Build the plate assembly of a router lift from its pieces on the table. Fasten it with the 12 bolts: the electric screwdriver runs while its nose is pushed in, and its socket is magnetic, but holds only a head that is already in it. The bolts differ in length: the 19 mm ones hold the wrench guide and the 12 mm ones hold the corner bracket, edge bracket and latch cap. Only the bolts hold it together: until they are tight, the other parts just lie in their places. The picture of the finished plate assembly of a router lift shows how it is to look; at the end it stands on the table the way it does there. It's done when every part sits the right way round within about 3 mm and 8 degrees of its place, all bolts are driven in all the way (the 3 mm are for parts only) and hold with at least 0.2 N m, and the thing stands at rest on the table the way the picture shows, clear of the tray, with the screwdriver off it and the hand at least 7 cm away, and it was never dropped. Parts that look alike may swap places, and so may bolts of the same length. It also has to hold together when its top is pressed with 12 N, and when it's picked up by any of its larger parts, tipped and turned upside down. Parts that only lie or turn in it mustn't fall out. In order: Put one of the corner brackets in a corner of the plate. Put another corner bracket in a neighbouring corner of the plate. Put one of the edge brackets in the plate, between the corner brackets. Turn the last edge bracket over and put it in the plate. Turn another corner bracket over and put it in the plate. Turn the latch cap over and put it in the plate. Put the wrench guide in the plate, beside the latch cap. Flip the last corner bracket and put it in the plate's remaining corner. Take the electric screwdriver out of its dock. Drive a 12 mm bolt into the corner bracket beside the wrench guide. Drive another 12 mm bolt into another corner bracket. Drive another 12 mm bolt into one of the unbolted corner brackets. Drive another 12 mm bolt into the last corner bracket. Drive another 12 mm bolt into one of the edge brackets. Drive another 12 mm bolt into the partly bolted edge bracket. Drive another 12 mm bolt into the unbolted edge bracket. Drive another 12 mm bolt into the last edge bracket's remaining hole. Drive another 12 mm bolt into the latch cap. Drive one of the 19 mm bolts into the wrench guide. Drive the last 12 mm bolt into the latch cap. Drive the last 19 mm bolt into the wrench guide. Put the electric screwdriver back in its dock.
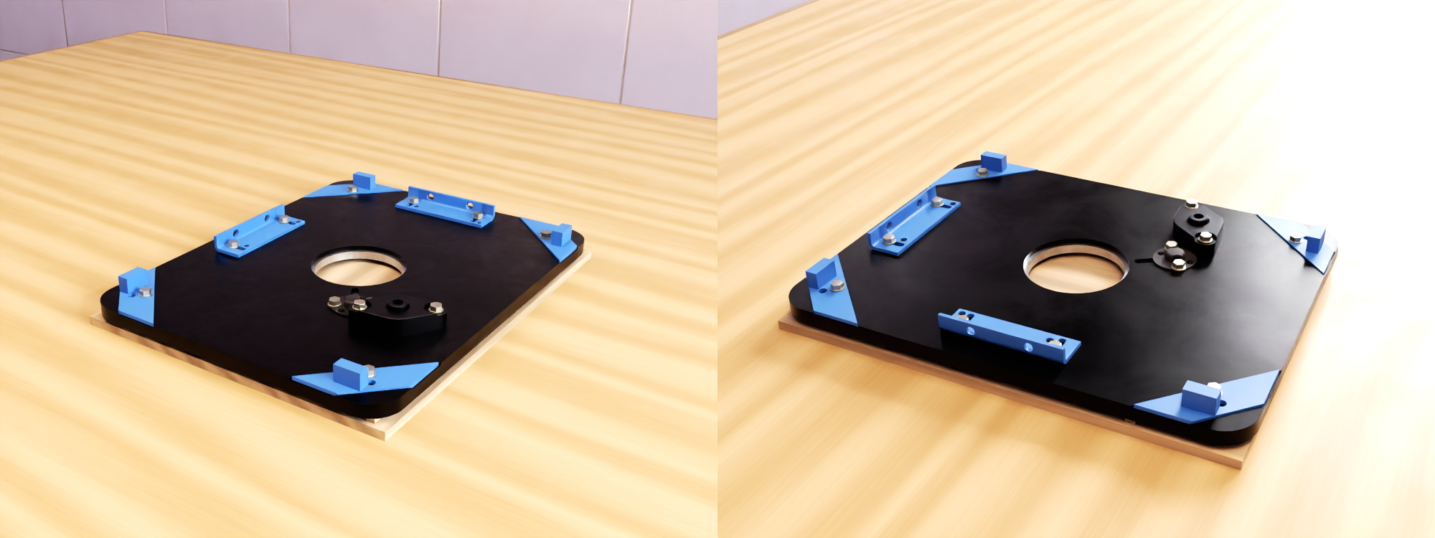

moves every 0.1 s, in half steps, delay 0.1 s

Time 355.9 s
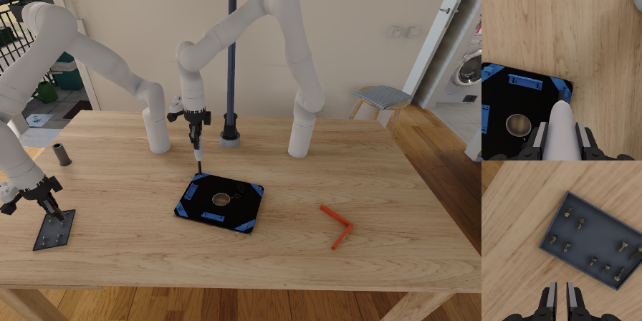C540 R362676384514599498433511574010e379547441 L465647451500600500504500600030e530533479

R464508479505536514500
R466508479503536512500
R468520483503532512500
R474534484503528510500
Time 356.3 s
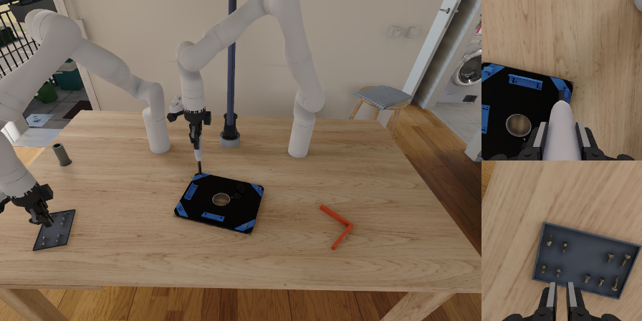C540 R354678380505600499455503589010e383550435 L465647451500600500504500600030e530533479

R485548491503518506500
R490544497
R498534500
R502530502
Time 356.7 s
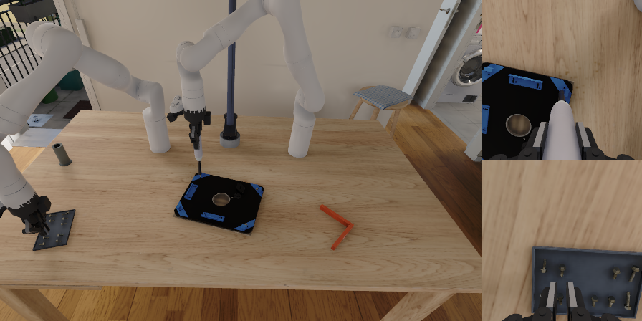C540 R350686378500600500467500595010e383557428 L465647451500600500504500600030e530533479

R502522502
R500514498
R500510500
R500508500
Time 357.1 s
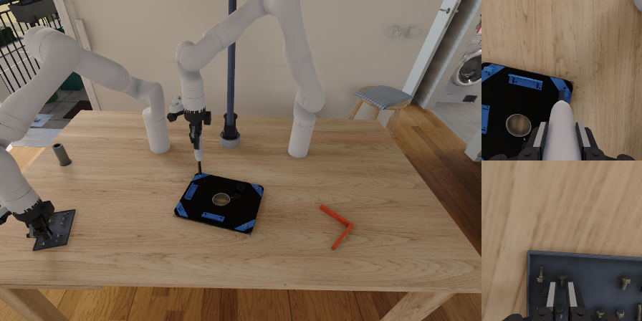C540 R350690378500600500467500594010e383558427 L465647451500600500503500600030e530533479

R500504500
hold
hold
R500500500
hold
